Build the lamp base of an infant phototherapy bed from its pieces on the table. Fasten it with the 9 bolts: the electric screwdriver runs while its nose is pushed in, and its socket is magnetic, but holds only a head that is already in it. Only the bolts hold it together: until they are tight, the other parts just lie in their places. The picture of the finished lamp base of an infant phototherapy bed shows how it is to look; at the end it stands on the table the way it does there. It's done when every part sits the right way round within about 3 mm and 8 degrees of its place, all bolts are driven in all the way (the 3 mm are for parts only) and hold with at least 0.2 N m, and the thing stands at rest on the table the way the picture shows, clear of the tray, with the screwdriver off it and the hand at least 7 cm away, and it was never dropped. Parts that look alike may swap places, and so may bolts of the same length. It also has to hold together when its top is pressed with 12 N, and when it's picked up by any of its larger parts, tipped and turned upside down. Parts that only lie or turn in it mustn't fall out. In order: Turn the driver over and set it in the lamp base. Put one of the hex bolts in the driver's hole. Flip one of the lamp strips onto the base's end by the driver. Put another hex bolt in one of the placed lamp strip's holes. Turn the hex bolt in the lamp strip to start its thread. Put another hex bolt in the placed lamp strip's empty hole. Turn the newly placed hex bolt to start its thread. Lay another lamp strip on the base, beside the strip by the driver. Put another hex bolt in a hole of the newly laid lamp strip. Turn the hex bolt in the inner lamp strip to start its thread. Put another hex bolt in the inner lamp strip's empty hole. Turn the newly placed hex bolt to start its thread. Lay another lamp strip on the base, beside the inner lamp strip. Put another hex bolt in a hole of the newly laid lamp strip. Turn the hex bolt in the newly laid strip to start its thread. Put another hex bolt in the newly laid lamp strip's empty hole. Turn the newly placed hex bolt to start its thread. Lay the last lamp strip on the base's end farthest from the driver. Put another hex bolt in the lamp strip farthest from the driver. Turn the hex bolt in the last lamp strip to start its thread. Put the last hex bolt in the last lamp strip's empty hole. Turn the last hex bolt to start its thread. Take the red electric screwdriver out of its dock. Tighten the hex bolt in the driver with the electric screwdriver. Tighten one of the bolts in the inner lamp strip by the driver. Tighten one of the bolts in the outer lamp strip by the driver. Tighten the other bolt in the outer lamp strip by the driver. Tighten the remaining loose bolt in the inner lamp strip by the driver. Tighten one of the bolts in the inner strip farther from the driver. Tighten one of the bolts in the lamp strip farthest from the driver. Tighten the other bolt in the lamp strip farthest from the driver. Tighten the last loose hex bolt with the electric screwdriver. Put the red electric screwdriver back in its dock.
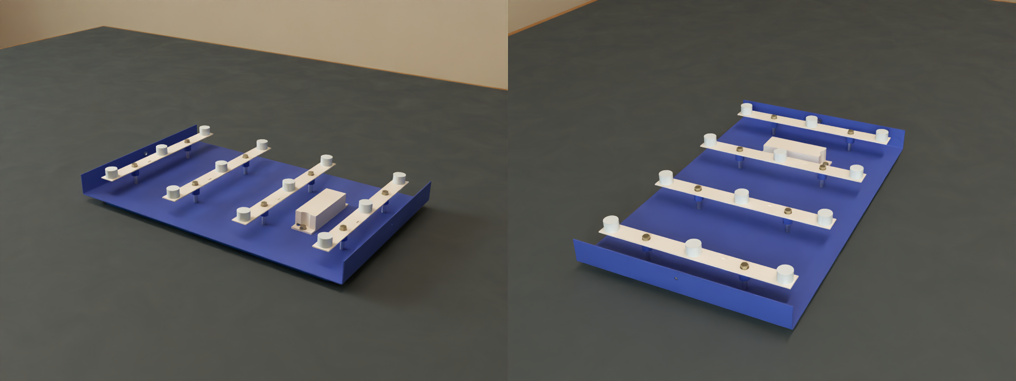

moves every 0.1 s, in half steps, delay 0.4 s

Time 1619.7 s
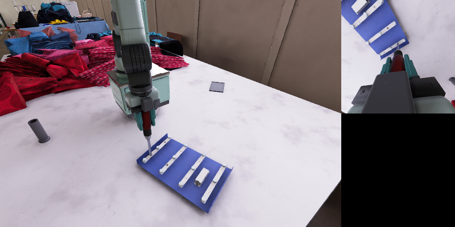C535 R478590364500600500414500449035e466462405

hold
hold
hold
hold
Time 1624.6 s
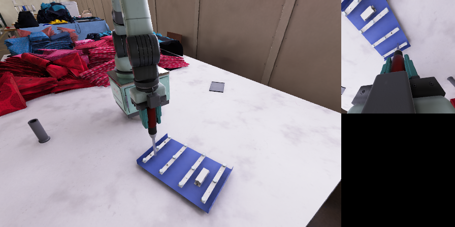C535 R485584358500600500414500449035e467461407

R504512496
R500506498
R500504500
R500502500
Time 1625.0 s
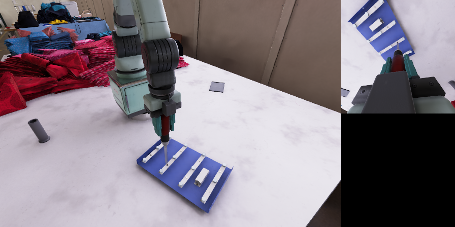C535 R494587351500600500414500449035e473467401

R500502500
R500506500
R498512500
R498510500
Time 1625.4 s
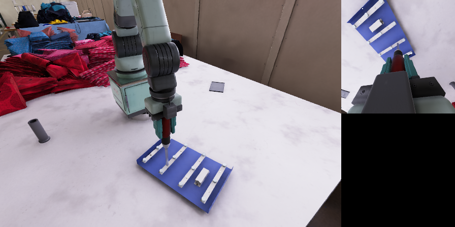C535 R494588351500600500414500449035e474467400

hold
R500506500
hold
hold
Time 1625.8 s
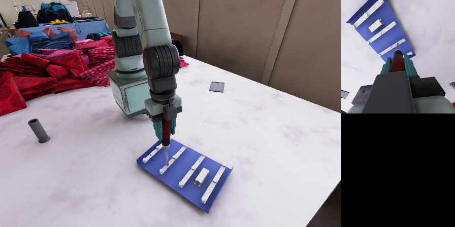C535 R494589351500600500414500449035e474468399

R498506500
hold
hold
R500506502
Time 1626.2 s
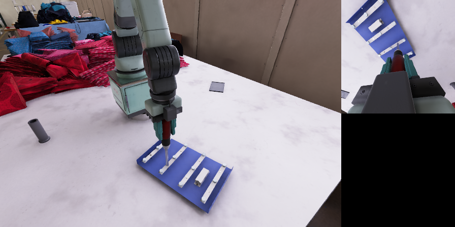C535 R494589351500600500414500449035e474468399

hold
hold
hold
hold
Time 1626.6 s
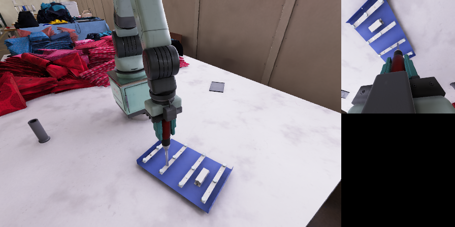C535 R494590351500600500414500449035e474468399

hold
R498506500
hold
R500506500
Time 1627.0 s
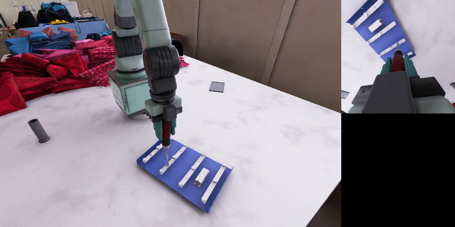C535 R494590351500600500414500449035e474468399

R500506502
hold
hold
R500506500
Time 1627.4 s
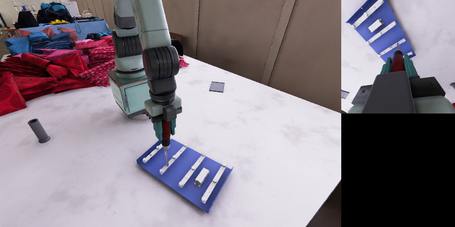C535 R494590351500600500414500449035e474468399

hold
R500508500
hold
hold
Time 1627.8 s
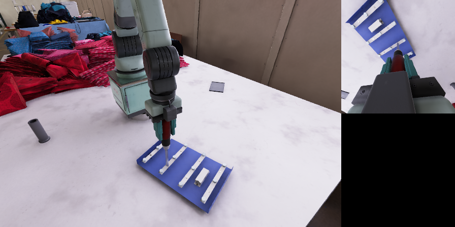C535 R494590351500600500414500449035e474468399

hold
hold
hold
R500506502
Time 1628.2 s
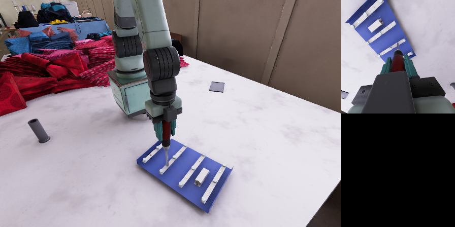C535 R494590351500600500414500449035e474469399

hold
hold
hold
hold
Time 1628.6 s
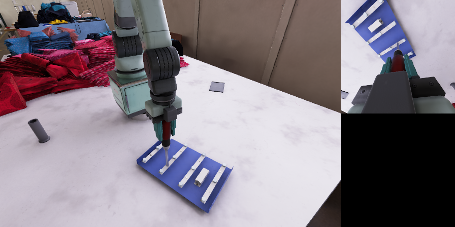C535 R494590351500600500415500448035e474469399

hold
R498506500
hold
hold
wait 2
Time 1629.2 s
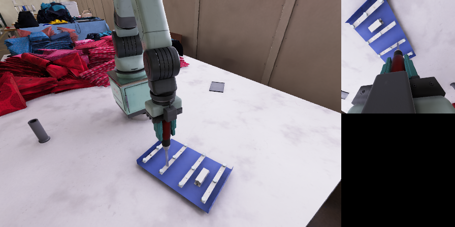C535 R494590351500600500414500449035e474468399

hold
hold
hold
hold
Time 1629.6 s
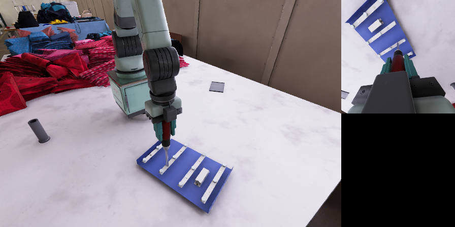C535 R494590351500600500414500449035e474469398

hold
hold
hold
hold
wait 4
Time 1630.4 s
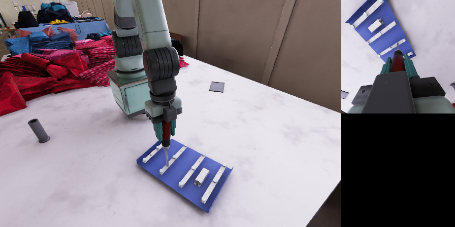C535 R494590351500600500414500449035e474469398

hold
hold
hold
hold
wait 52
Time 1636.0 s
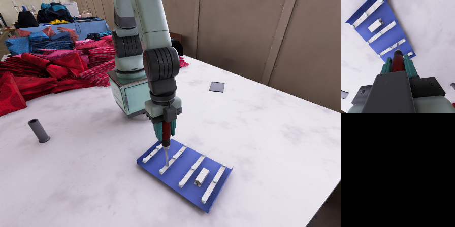C535 R494590351500600500414500449035e474469398

hold
hold
hold
hold
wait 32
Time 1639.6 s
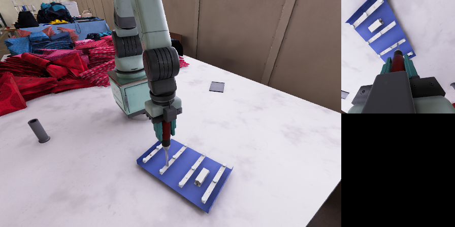C535 R494590351500600500414500449035e474469398

hold
hold
hold
hold
hold
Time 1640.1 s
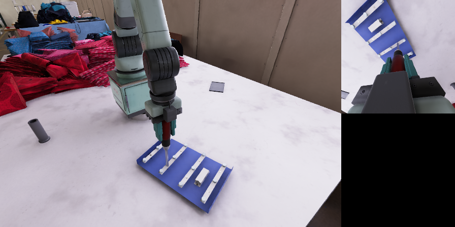C535 R494590351500600500414500449035e474469398

hold
hold
hold
hold
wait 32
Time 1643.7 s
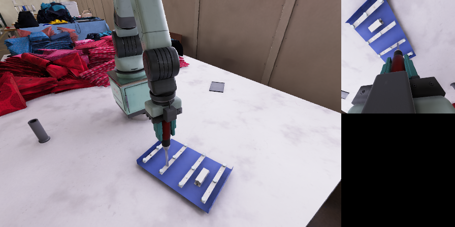C535 R494590351500600500414500449035e474469398

hold
hold
hold
hold
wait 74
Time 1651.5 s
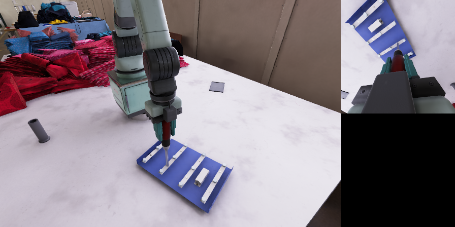C535 R494590351500600500414500449035e474469398

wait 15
R500500500
R498494500
R498484502
R498474502
R498454502
R494442500
R480438499
R460440499
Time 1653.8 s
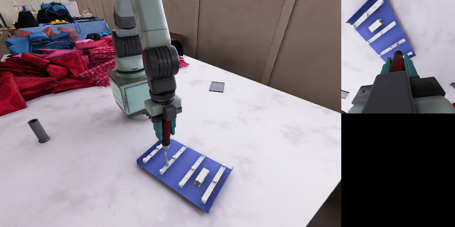C535 R494589351500600500414500449035e474468399

R434450506
R415458509
R399464512
R395468511
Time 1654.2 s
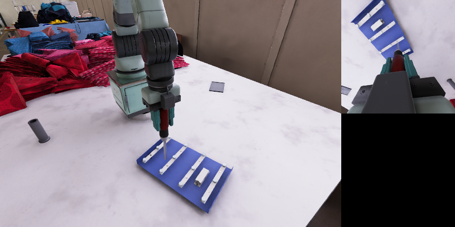C535 R492579351500600500414500449035e471463405

R391470515
R389468519
R391470519
R395472519
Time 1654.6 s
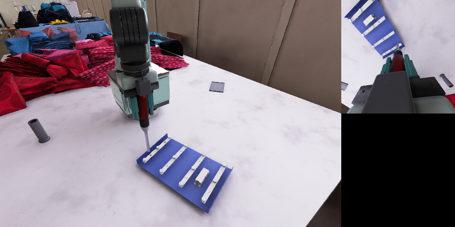C535 R476570353500600500414500449035e462458413

R397472520
R400474522
R400476524
R398478526
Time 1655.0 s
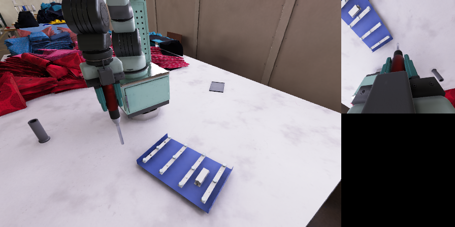C535 R451563356500600500414500449035e452454421

R396480528
R400484530
R404482532500500500500
R404482536
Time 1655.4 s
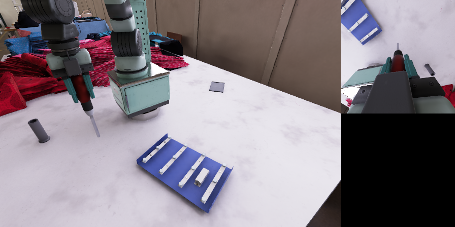C535 R430558361500600500414500449035e447452426

R404484536
R401486538
R399488540
R403490542
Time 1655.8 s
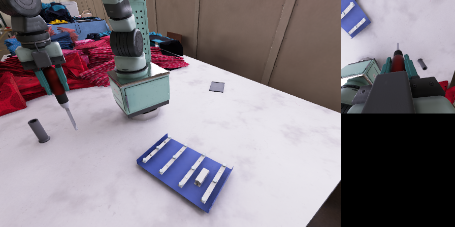C535 R410555367501600500414500449035e443452427

R405490544
R407490542
R407492544
R407496544
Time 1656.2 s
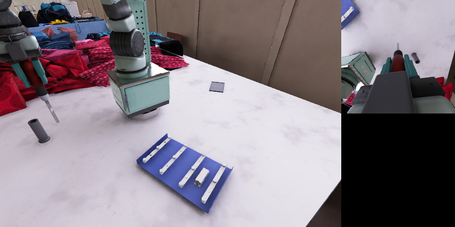C535 R389552375500600500414500449035e437453426

R409496546
R409498550
R417506547
R429518542
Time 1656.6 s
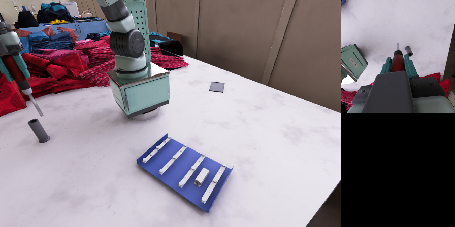C535 R372551383500600500414500449035e432455424

R448538533
R467558522
R483578511
R494588506
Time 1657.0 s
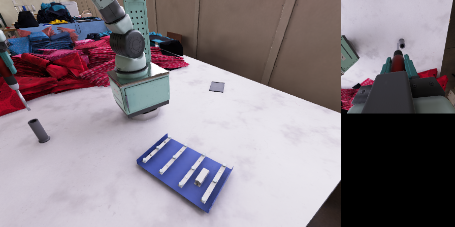C535 R354551393501600500414500449035e422459422

R500592502
R502592500
R502588500
R502580500
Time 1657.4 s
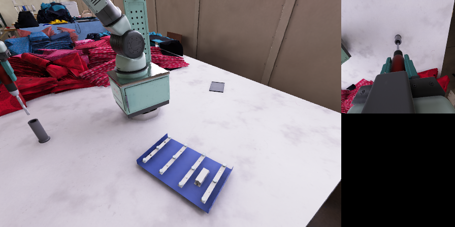C535 R346563398500600500414500449035e413464418

R500568500
R500552500
R500536500
R500520500
